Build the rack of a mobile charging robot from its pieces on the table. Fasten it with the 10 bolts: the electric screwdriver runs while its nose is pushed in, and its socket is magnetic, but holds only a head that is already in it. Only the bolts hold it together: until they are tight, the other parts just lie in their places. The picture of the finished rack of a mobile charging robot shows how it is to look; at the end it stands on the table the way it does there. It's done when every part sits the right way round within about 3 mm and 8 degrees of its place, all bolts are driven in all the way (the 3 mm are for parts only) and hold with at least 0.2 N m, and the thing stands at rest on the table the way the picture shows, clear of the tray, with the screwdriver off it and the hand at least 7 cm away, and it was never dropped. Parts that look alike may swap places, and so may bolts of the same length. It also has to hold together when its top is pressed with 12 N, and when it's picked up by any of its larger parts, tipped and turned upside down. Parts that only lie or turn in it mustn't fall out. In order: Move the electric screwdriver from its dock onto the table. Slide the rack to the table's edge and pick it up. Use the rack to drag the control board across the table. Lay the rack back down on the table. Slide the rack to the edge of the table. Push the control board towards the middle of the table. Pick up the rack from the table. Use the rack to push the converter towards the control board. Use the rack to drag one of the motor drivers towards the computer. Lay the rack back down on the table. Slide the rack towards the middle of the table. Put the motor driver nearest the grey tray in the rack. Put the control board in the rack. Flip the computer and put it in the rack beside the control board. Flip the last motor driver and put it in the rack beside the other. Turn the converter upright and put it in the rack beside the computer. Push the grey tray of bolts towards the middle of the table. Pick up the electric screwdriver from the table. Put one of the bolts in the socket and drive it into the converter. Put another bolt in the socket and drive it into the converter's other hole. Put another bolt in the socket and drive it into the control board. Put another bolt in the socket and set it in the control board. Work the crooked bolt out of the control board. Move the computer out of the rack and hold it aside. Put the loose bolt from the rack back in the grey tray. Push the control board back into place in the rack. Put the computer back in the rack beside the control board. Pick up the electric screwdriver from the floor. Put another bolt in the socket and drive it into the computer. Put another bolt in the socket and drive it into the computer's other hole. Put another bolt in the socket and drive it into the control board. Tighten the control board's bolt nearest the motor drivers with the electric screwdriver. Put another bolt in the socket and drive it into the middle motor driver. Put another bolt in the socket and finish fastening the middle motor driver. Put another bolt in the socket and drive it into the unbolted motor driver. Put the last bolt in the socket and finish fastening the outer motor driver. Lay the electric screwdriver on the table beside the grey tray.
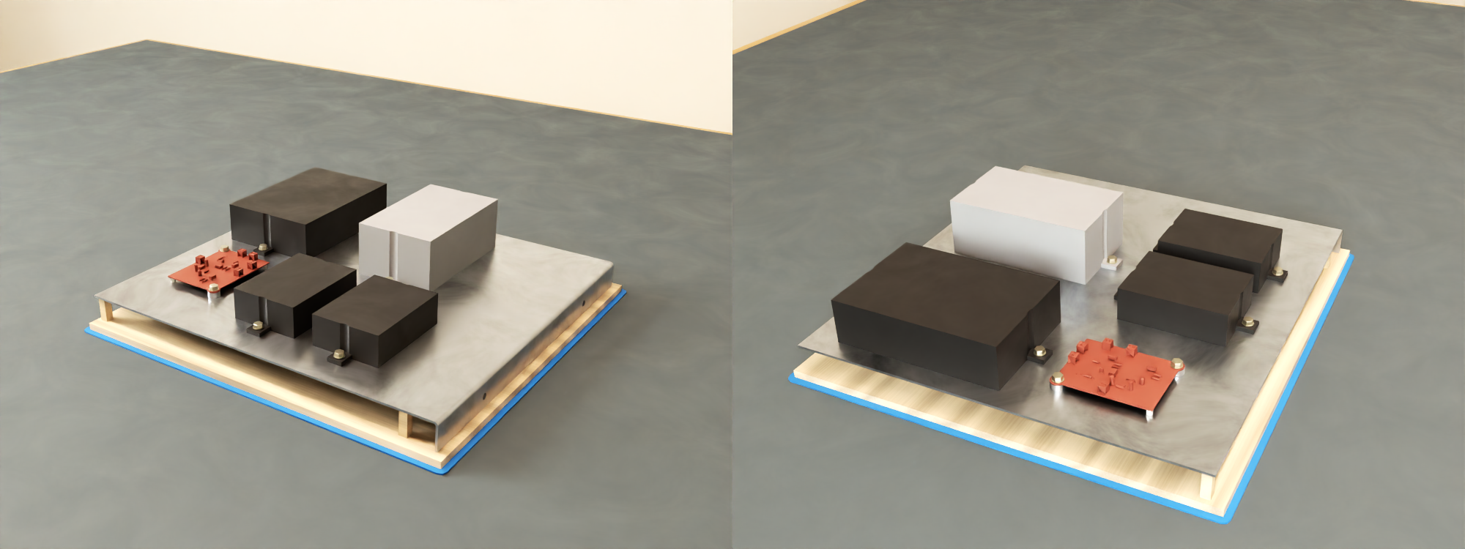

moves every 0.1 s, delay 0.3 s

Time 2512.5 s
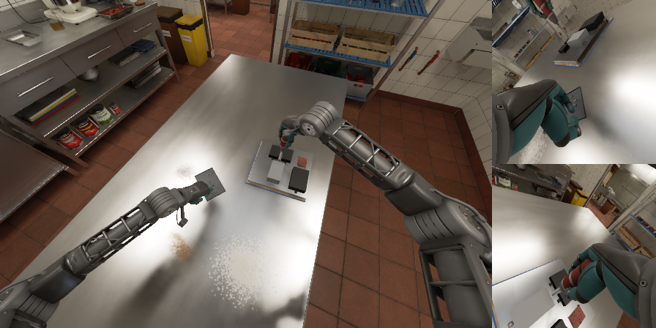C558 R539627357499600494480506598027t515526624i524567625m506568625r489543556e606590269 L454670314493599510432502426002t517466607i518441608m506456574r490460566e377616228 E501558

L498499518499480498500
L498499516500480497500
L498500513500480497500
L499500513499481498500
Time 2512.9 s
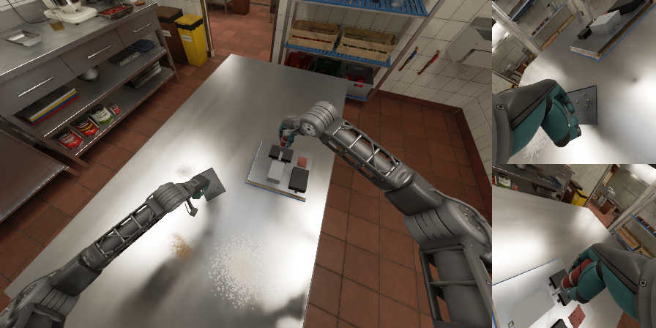C558 R539627357499600494480506598027t515526624i524567625m506568625r489543556e606590269 L453669321493600505455502411002t517466607i518441608m506456574r490460566e383622230 E501558

L499500514499481498500e517509507
L498499515500480498500
L497499514500480498500
L498499513500482497500
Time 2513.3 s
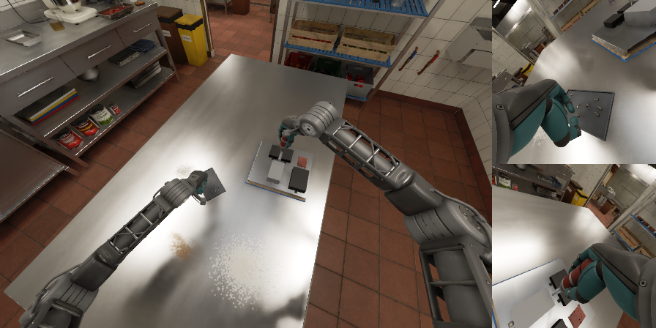C558 R539627357499600494480506598027t515526624i524567625m506568625r489543556e606590269 L452670327496600503482502402002t517466607i518441608m506456574r490460566e390627232 E501558

L499499511500486498500
L499499508500490499500
L500500504
hold
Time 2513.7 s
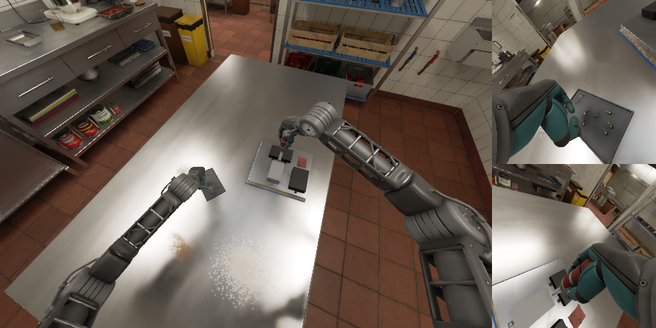C558 R539628357499600494480506598027t515526624i524567625m506568625r489543556e606590269 L452670332500600502509502400002t517466607i518441608m506456574r490460566e397631235 E501558

L500500500
hold
hold
hold
Rt502531488
